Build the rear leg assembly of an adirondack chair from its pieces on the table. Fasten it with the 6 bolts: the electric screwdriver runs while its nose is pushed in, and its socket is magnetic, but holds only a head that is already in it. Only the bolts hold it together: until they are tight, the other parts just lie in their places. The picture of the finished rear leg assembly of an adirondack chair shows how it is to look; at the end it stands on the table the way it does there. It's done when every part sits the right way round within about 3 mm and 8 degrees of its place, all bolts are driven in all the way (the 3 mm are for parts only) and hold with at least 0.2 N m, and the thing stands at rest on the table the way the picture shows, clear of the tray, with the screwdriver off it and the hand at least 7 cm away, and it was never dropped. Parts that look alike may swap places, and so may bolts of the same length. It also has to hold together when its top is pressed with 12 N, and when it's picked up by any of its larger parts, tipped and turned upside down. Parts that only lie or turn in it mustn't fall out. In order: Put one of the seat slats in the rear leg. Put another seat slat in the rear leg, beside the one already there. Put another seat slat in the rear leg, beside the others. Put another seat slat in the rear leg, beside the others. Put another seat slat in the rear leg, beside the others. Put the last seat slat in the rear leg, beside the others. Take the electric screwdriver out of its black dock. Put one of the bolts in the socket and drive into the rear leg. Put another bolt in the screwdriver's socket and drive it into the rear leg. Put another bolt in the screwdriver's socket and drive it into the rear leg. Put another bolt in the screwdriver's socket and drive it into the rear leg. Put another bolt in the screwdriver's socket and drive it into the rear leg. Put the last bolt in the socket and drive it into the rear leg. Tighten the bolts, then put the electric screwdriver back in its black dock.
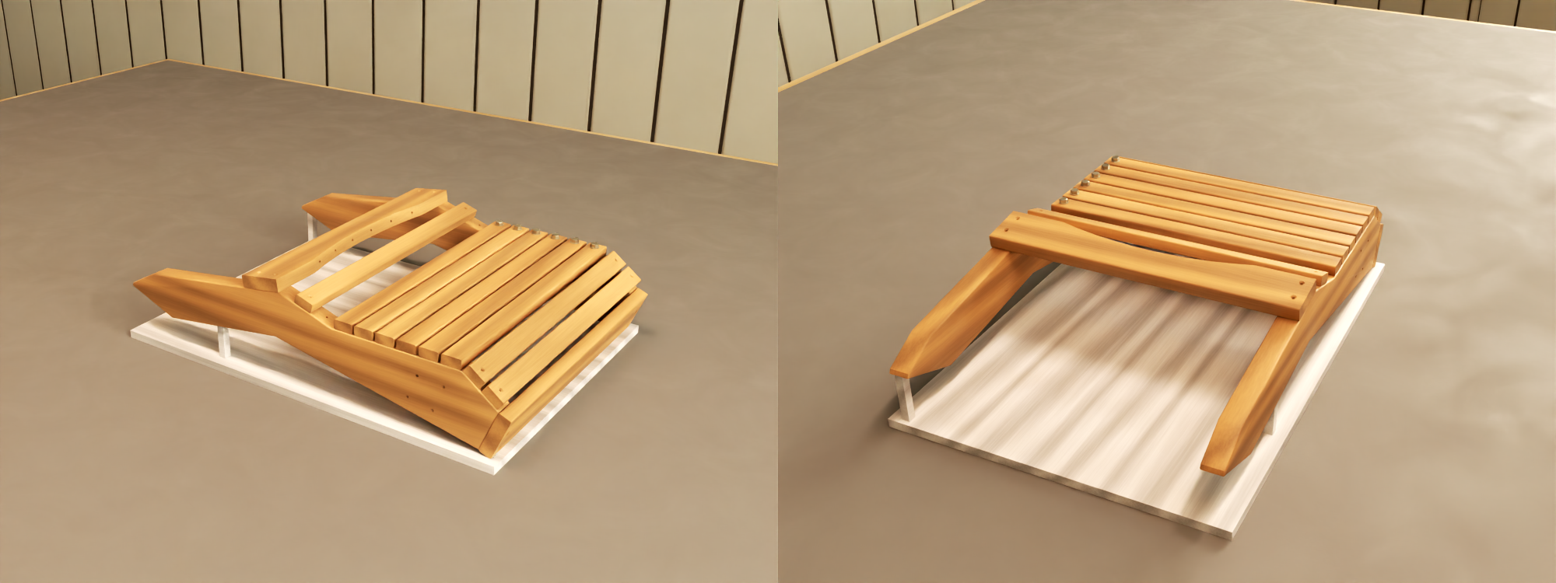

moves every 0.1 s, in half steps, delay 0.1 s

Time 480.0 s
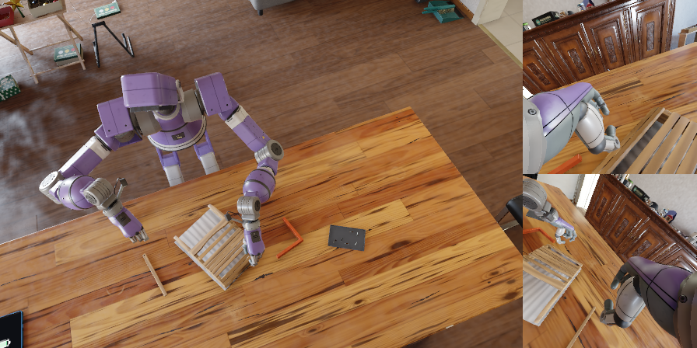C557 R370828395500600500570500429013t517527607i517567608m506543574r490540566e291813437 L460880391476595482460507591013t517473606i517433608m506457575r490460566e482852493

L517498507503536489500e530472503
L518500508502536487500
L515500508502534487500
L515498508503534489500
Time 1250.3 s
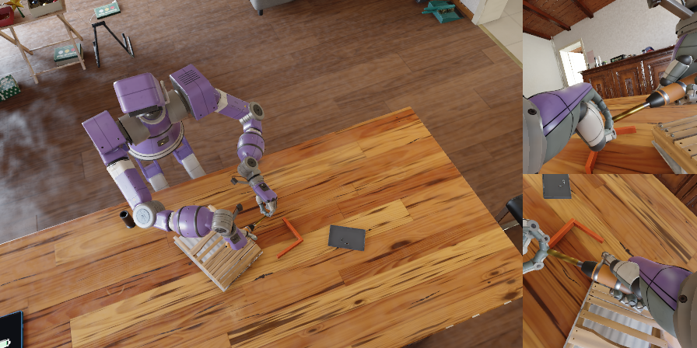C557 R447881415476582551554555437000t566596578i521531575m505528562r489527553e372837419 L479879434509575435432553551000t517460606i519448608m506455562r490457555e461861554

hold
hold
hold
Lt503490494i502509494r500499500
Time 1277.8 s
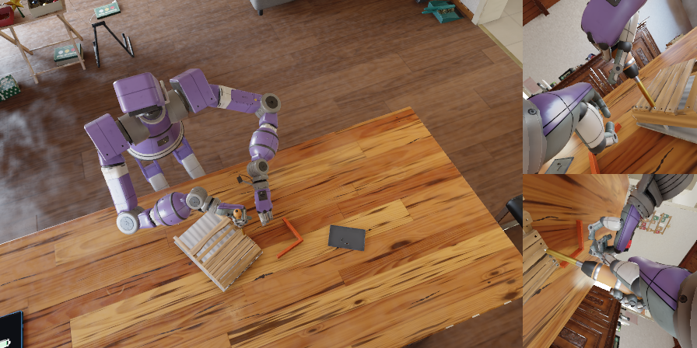C557 R459856408546537419586505551000t566596578i521531575m505528562r489527553e348857424 L475881429508589456485545588003t517466606i518440608m506457574r490460566e481838545

hold
hold
hold
hold
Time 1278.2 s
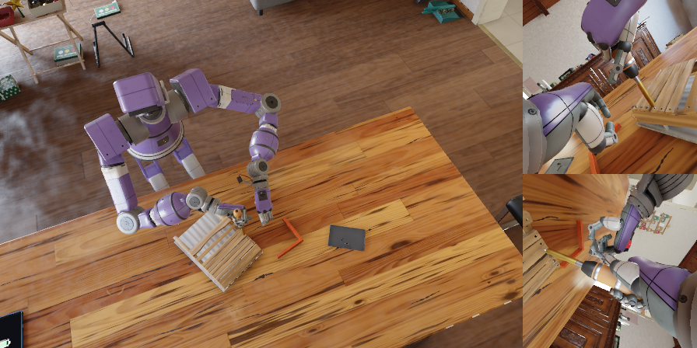C557 R459856408546537419586505551000t566596578i521531575m505528562r489527553e348857424 L475881429508589456485545588003t517466606i518440608m506457574r490460566e481838545

hold
hold
hold
hold
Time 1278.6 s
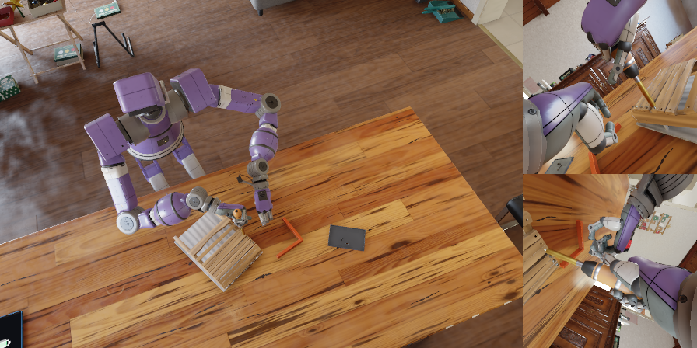C557 R459856408546537419586505551000t566596578i521531575m505528562r489527553e348857424 L475881429508589456485545588003t517466606i518440608m506457574r490460566e481838545

hold
R501500499
R504496496
R506496498
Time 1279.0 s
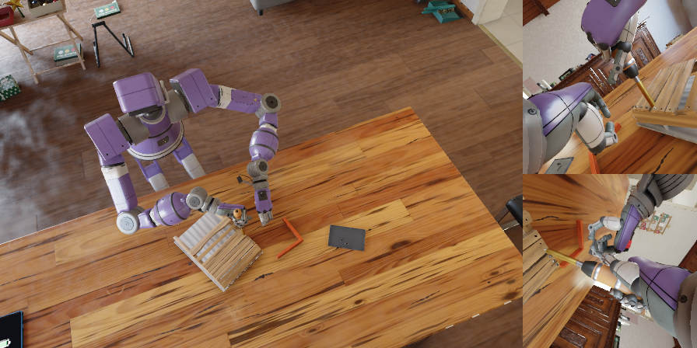C557 R459856408545537419586505551000t566596578i521531575m505528562r489527553e348857424 L475881429508589456485545588003t517466606i518440608m506457574r490460566e481838545

R504496499
hold
R500496500
hold
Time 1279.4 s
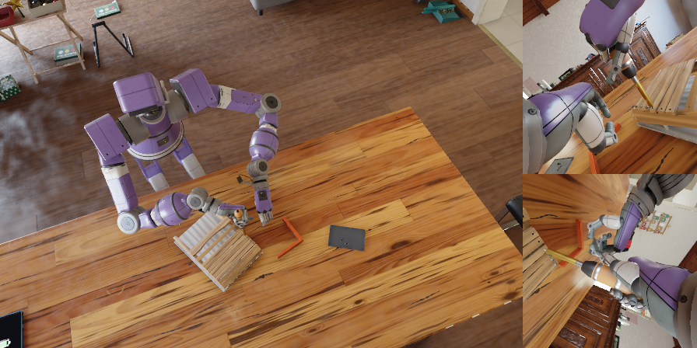C557 R460856407545537419586506551000t566596578i521531575m505528562r489527553e349857424 L475881429508589456485545588003t517466606i518440608m506457574r490460566e481838545

hold
hold
hold
hold
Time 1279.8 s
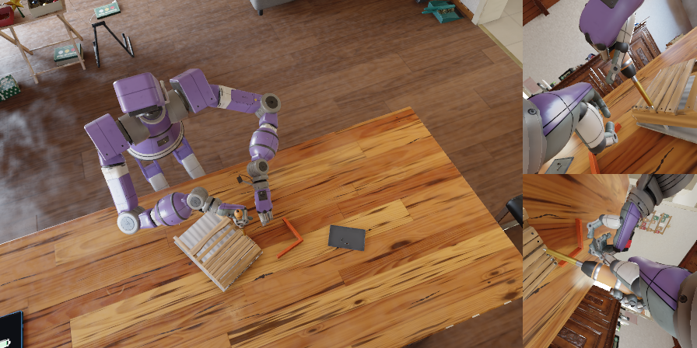C557 R460856407546537419586506551000t566596578i521531575m505528562r489527553e349856424 L475881429508589456485545588003t517466606i518440608m506457574r490460566e481838545

hold
hold
hold
hold
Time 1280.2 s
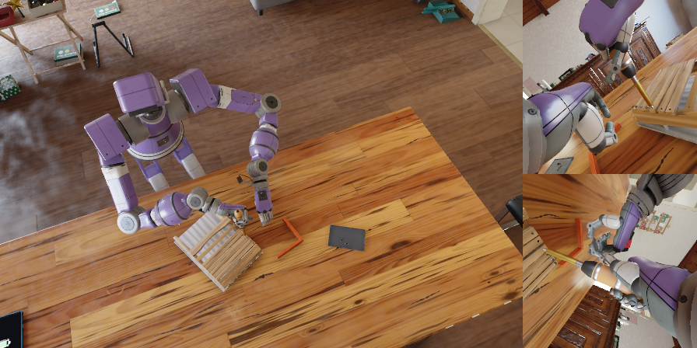C557 R460856407546537419586506551000t566596578i521531575m505528562r489527553e349856424 L475881429508589456485545588003t517466606i518440608m506457574r490460566e481838545

hold
hold
hold
hold
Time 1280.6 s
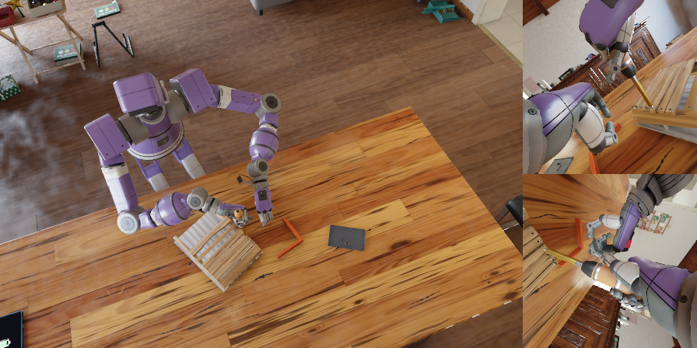C557 R460856407546537419586506551000t566596578i521531575m505528562r489527553e349856424 L475881429508589456485545588003t517466606i518440608m506457574r490460566e481838545

hold
hold
hold
hold
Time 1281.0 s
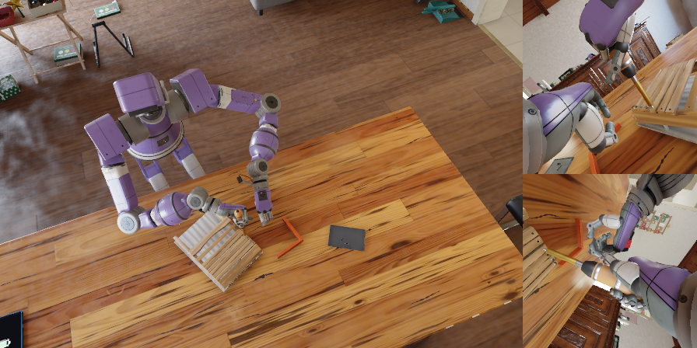C557 R460856407546537419586506551000t566596578i521531575m505528562r489527553e349856424 L475881429508589456485545588003t517466606i518440608m506457574r490460566e481838545

hold
hold
hold
hold
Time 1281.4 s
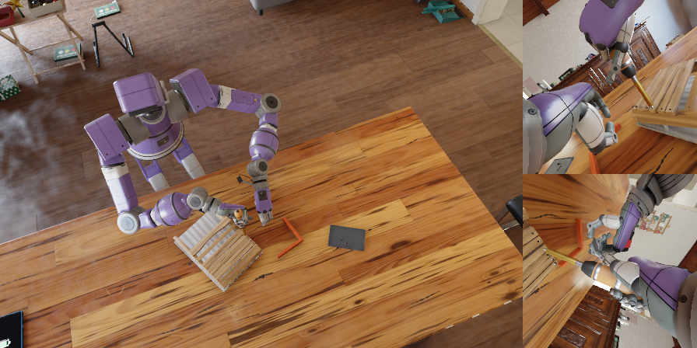C557 R460856407546537419586506551000t566596578i521531575m505528562r489527553e349856424 L475881429508589456485545588003t517466606i518440608m506457574r490460566e481838545

hold
hold
hold
hold
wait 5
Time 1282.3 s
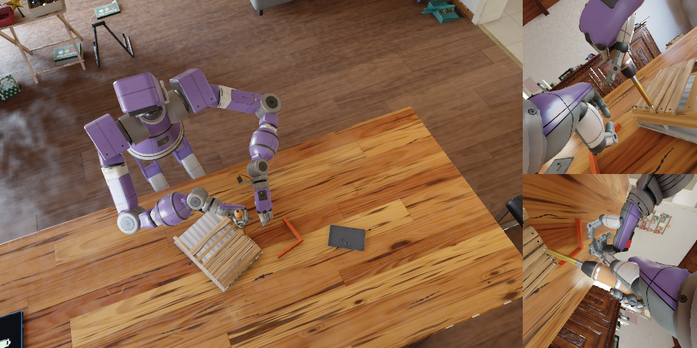C557 R460856407546537419586506551000t566596578i521531575m505528562r489527553e349856424 L475881429508589456485545588003t517466606i518440608m506457574r490460566e481838545

hold
hold
hold
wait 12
R499502501
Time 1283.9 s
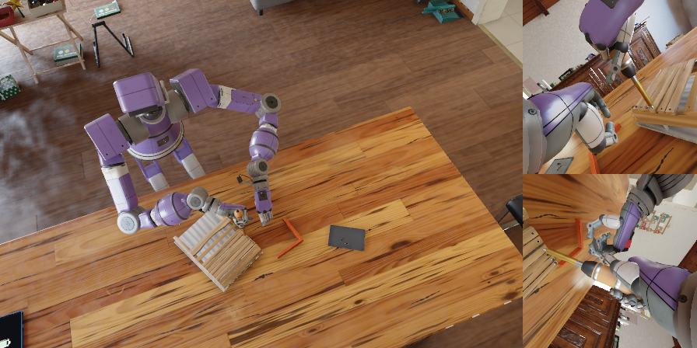C557 R460856407546537419586506551000t566596578i521531575m505528562r489527553e349856424 L475881429508589456485545588003t517466606i518440608m506457574r490460566e481838545

R499504501
R499504501
R500504500
R500504500
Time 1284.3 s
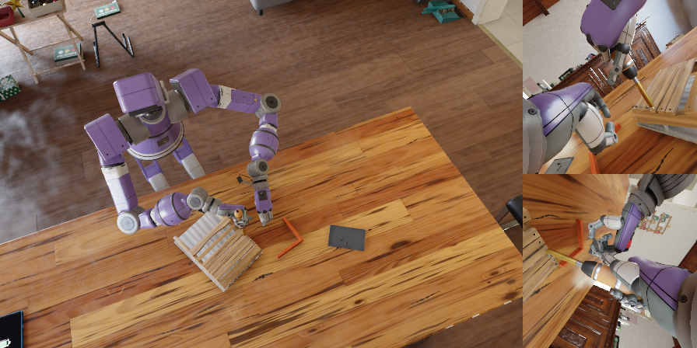C557 R460857408546537419586506551000t566596578i521531575m505528562r489527553e348857424 L475881429508589456485545588003t517466606i518440608m506457574r490460566e481838545

hold
hold
hold
hold
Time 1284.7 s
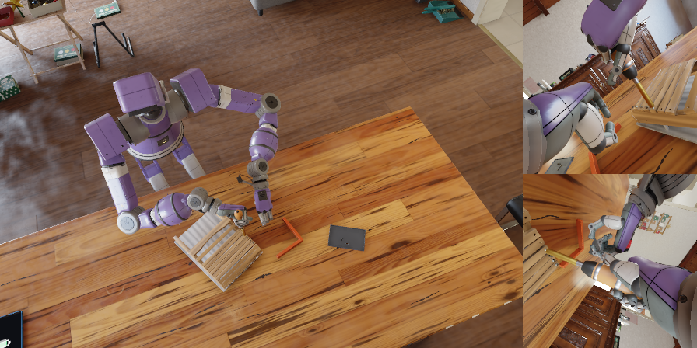C557 R460857408546537419586505551000t566596578i521531575m505528562r489527553e348857424 L475881429508589456485545588003t517466606i518440608m506457574r490460566e481838545

R499502501
hold
R499500501
R500500500
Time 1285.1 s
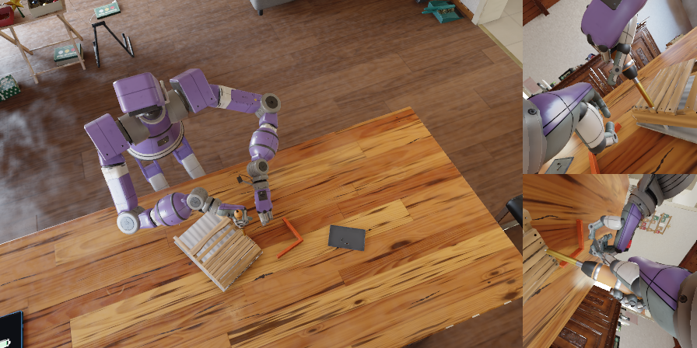C557 R460857408546537419586505551000t566596578i521531575m505528562r489527553e348857424 L475881429508589456485545588003t517466606i518440608m506457574r490460566e481838545

R501500499
hold
hold
hold
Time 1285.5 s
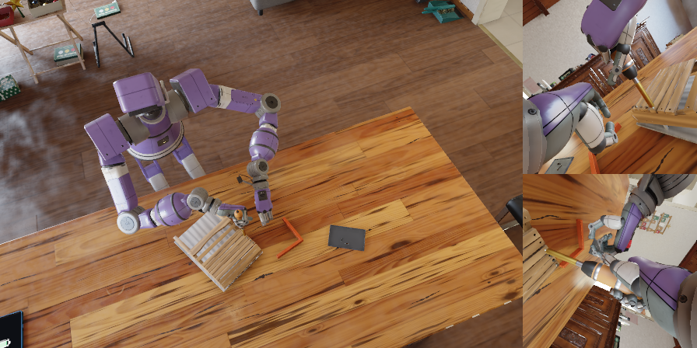C557 R460857408545537419586505551000t566596578i521531575m505528562r489527553e348857424 L475881429508589456485545588003t517466606i518440608m506457574r490460566e481838545

R500498500
hold
hold
hold
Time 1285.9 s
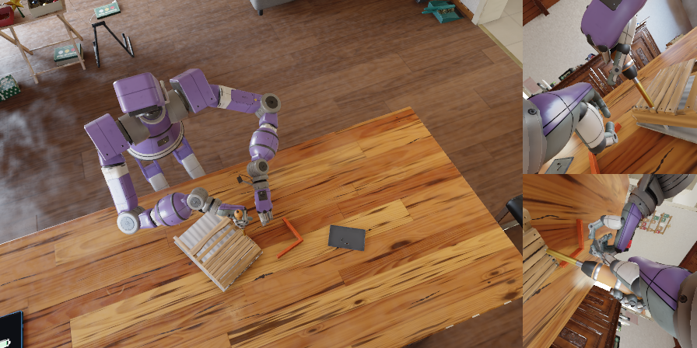C557 R460857407545537419586506551000t566596578i521531575m505528562r489527553e348857424 L475881429508589456485545588003t517466606i518440608m506457574r490460566e481838545

hold
hold
Re500508508
hold
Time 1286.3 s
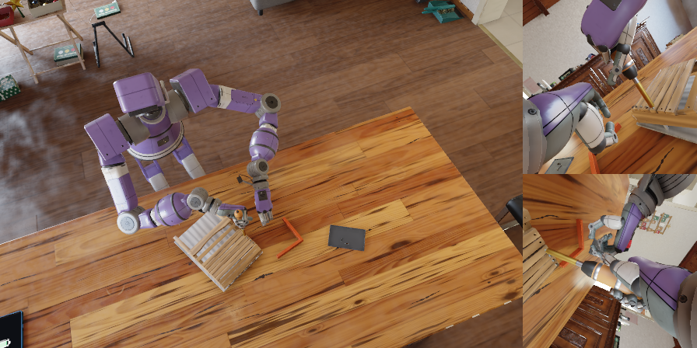C557 R460857407546537419586505551000t566596578i521531575m505528562r489527553e348857425 L475881429508589456485545588003t517466606i518440608m506457574r490460566e481838545

hold
hold
hold
hold
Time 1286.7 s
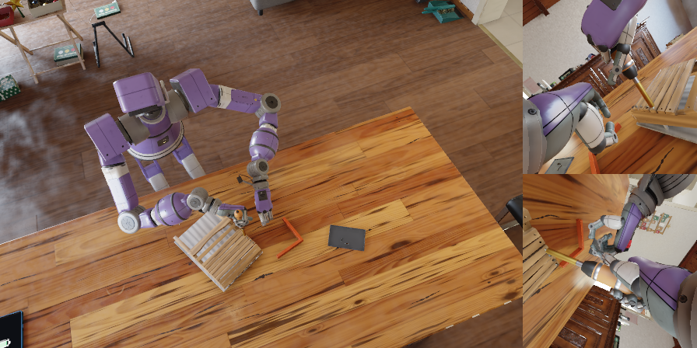C557 R460857407546537419586505551000t566596578i521531575m505528562r489527553e348858425 L475881429508589456485545588003t517466606i518440608m506457574r490460566e481838545

hold
hold
hold
hold
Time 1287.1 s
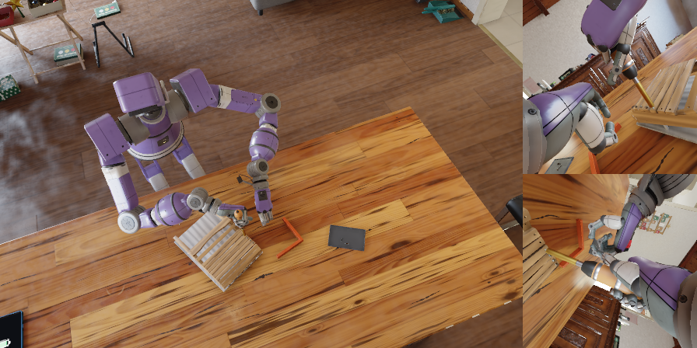C557 R460857407546537419586505551000t566596578i521531575m505528562r489527553e348858425 L475881429508589456485545588003t517466606i518440608m506457574r490460566e481838545

hold
hold
hold
hold
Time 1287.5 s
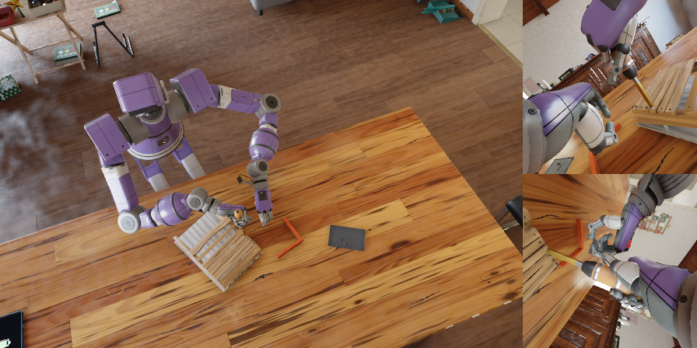C557 R460857407546537419586505551000t566596578i521531575m505528562r489527553e348858425 L475881429508589456485545588003t517466606i518440608m506457574r490460566e481838545

hold
hold
hold
hold
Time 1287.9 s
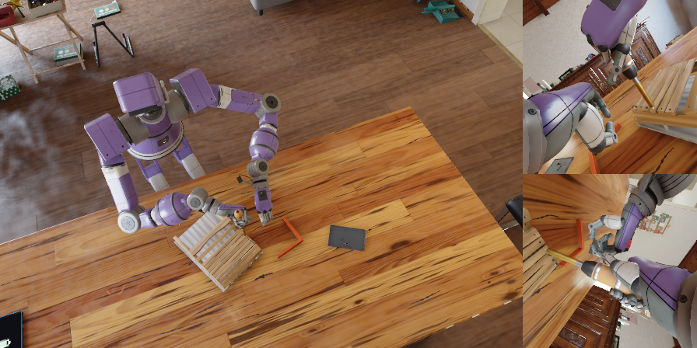C557 R460857407546537419586505551000t566596578i521531575m505528562r489527553e348858425 L475881429508589456485545588003t517466606i518440608m506457574r490460566e481838545

hold
hold
hold
hold
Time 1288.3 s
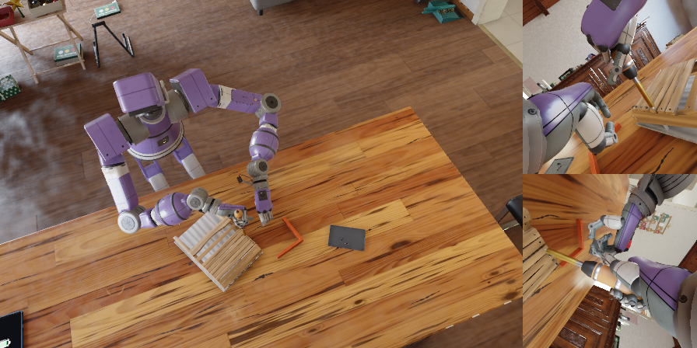C557 R460857407546537419586505551000t566596578i521531575m505528562r489527553e348858425 L475881429508589456485545588003t517466606i518440608m506457574r490460566e481838545

hold
hold
hold
hold
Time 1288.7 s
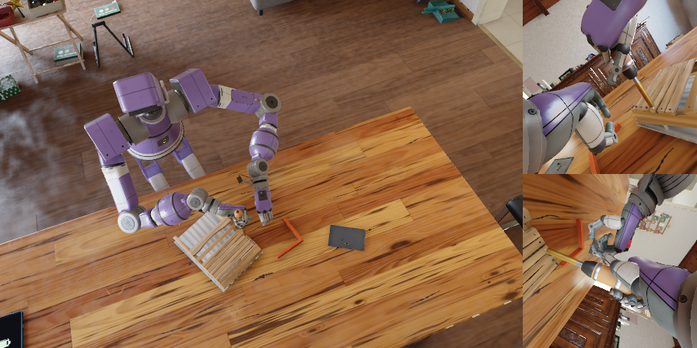C557 R460857407546537419586505551000t566596578i521531575m505528562r489527553e348858425 L475881429508589456485545588003t517466606i518440608m506457574r490460566e481838545

hold
hold
hold
hold
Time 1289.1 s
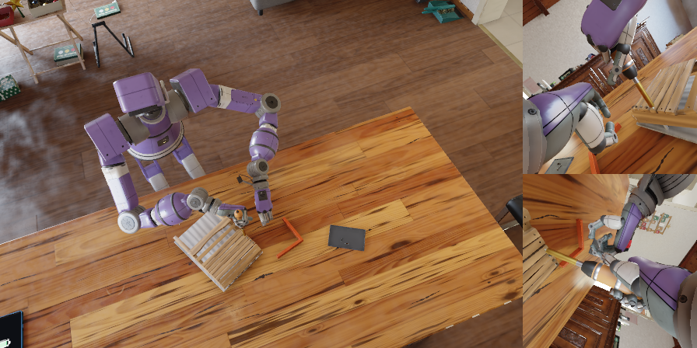C557 R460857407546537419586505551000t566596578i521531575m505528562r489527553e348858425 L475881429508589456485545588003t517466606i518440608m506457574r490460566e481838545

hold
hold
hold
hold
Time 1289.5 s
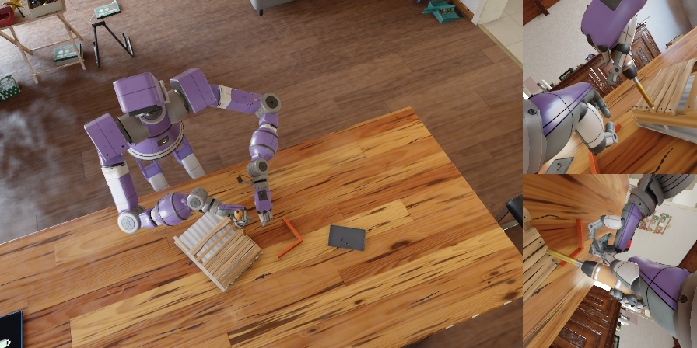C557 R460857407546537419586505551000t566596578i521531575m505528562r489527553e348858425 L475881429508589456485545588003t517466606i518440608m506457574r490460566e481838545

hold
hold
hold
hold
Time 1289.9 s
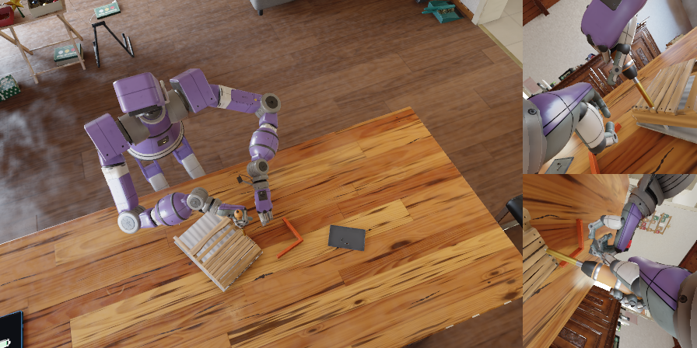C557 R460857407546537419586505551000t566596578i521531575m505528562r489527553e348858425 L475881429508589456485545588003t517466606i518440608m506457574r490460566e481838545

hold
hold
hold
hold
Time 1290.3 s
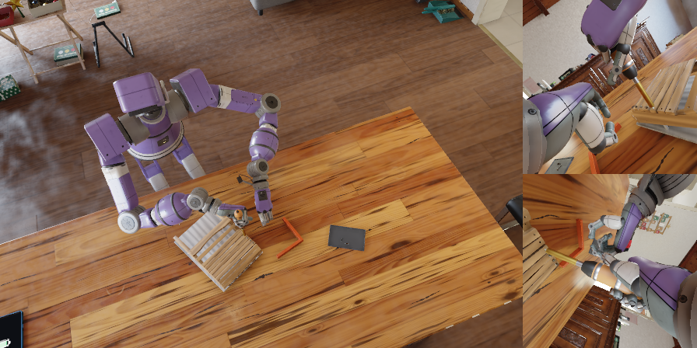C557 R460857407546537419586505551000t566596578i521531575m505528562r489527553e348858425 L475881429508589456485545588003t517466606i518440608m506457574r490460566e481838545

hold
hold
hold
hold
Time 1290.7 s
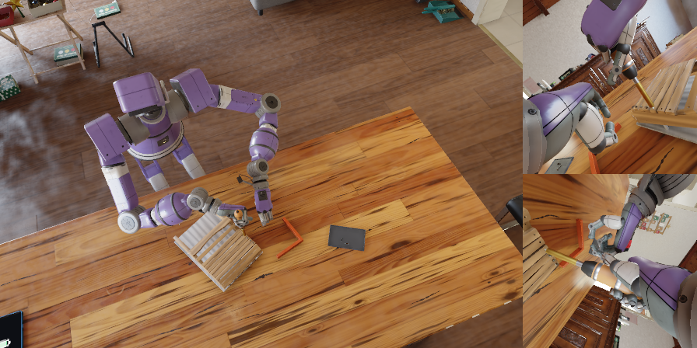C557 R460857407546537419586505551000t566596578i521531575m505528562r489527553e348858425 L475881429508589456485545588003t517466606i518440608m506457574r490460566e481838545

hold
hold
hold
hold
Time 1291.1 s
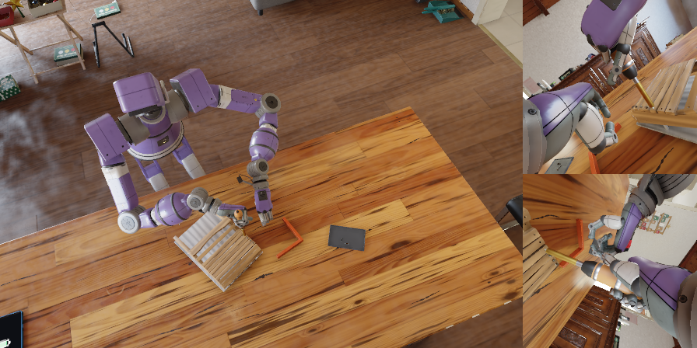C557 R460857407546537419586505551000t566596578i521531575m505528562r489527553e348858425 L475881429508589456485545588003t517466606i518440608m506457574r490460566e481838545

hold
hold
hold
hold
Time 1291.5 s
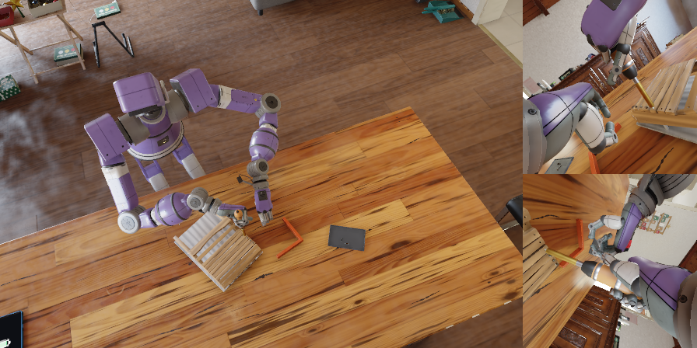C557 R460857407546537419586505551000t566596578i521531575m505528562r489527553e348858425 L475881429508589456485545588003t517466606i518440608m506457574r490460566e481838545

hold
hold
hold
hold
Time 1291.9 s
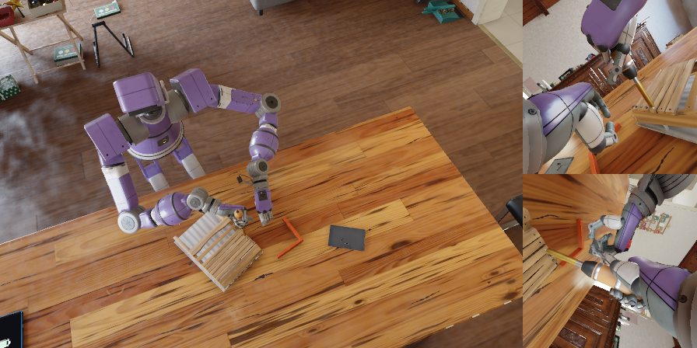C557 R460857407546537419586505551000t566596578i521531575m505528562r489527553e348858425 L475881429508589456485545588003t517466606i518440608m506457574r490460566e481838545

hold
hold
hold
hold
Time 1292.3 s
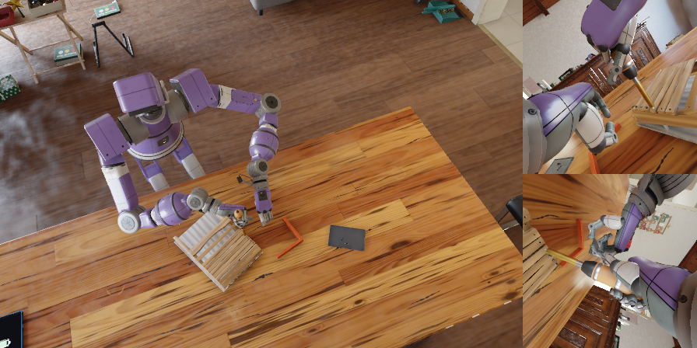C557 R460857407546537419586505551000t566596578i521531575m505528562r489527553e348858425 L475881429508589456485545588003t517466606i518440608m506457574r490460566e481838545

hold
hold
hold
hold
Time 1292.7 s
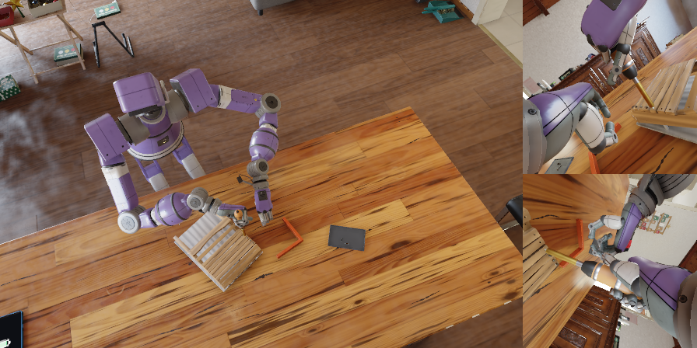C557 R460857407546537419586505551000t566596578i521531575m505528562r489527553e348858425 L475881429508589456485545588003t517466606i518440608m506457574r490460566e481838545

hold
hold
hold
hold
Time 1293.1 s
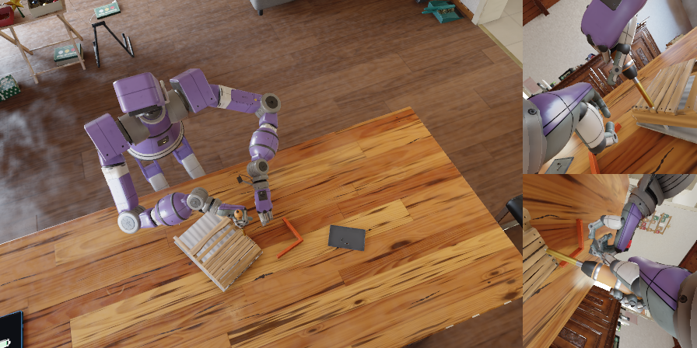C557 R460857407546537419586505551000t566596578i521531575m505528562r489527553e348858425 L475881429508589456485545588003t517466606i518440608m506457574r490460566e481838545

hold
hold
hold
hold
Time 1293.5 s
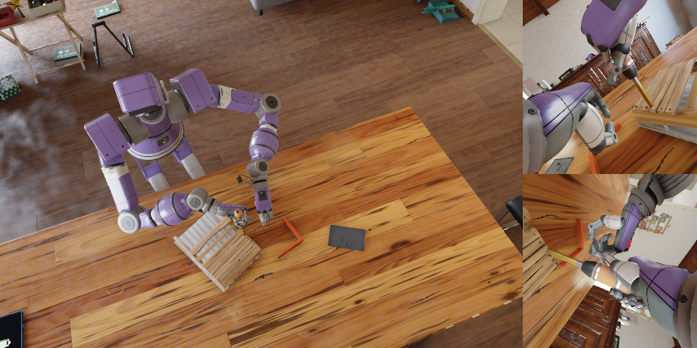C557 R460857407546537419586505551000t566596578i521531575m505528562r489527553e348858425 L475881429508589456485545588003t517466606i518440608m506457574r490460566e481838545

hold
hold
hold
hold
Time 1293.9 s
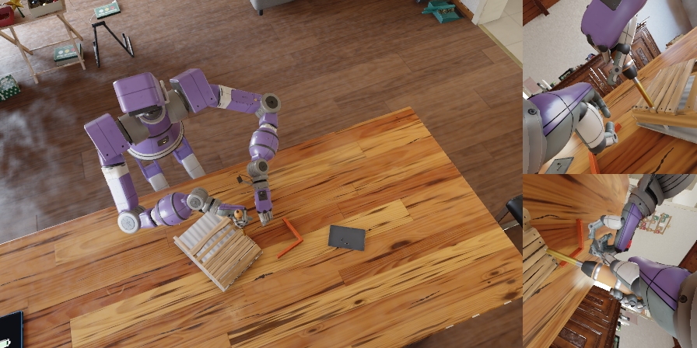C557 R460857407546537419586505551000t566596578i521531575m505528562r489527553e348858425 L475881429508589456485545588003t517466606i518440608m506457574r490460566e481838545

hold
hold
hold
hold
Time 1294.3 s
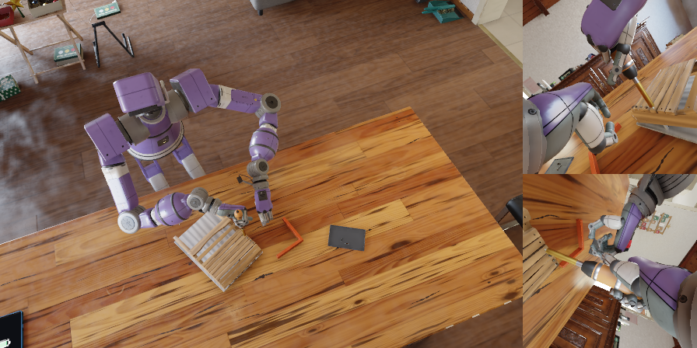C557 R460857407546537419586505551000t566596578i521531575m505528562r489527553e348858425 L475881429508589456485545588003t517466606i518440608m506457574r490460566e481838545

hold
hold
hold
hold
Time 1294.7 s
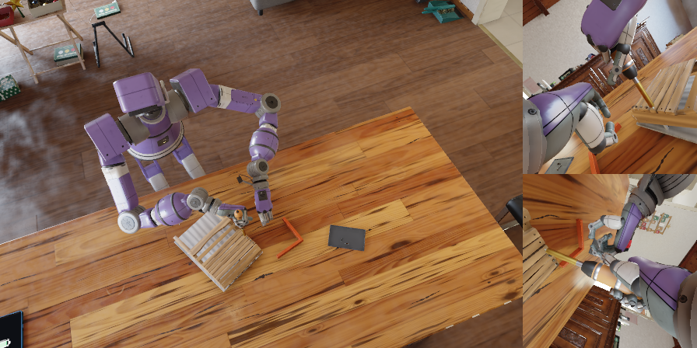C557 R460857407546537419586505551000t566596578i521531575m505528562r489527553e348858425 L475881429508589456485545588003t517466606i518440608m506457574r490460566e481838545

R500502500
R500508500
R500512500
R500514500
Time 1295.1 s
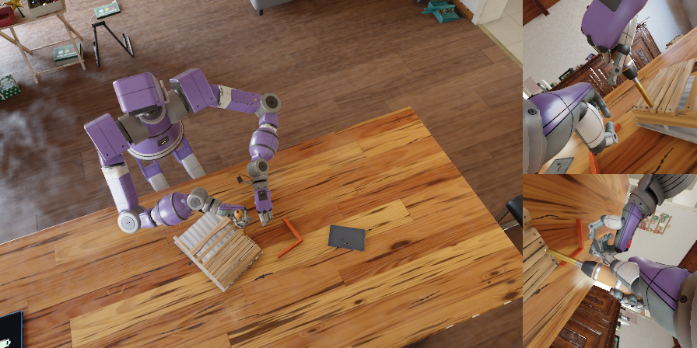C557 R460857408546537419586505551000t566596578i521531575m505528562r489527553e348858425 L475881429508589456485545588003t517466606i518440608m506457574r490460566e481838545

hold
R501510499
hold
R500510497
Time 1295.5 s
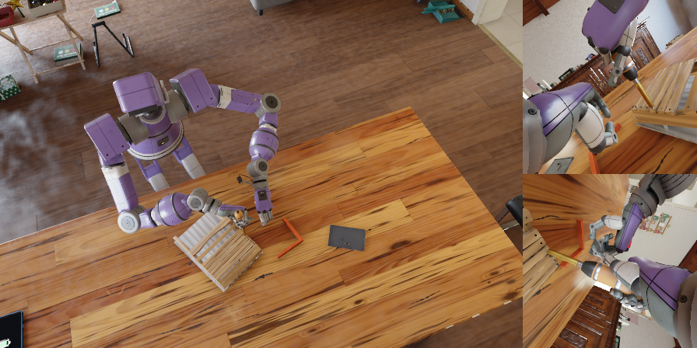C557 R460857407546537419586505551000t566596578i521531575m505528562r489527553e348858425 L475881429508589456485545588003t517466606i518440608m506457574r490460566e481838545

hold
R499510499
R500510500
hold
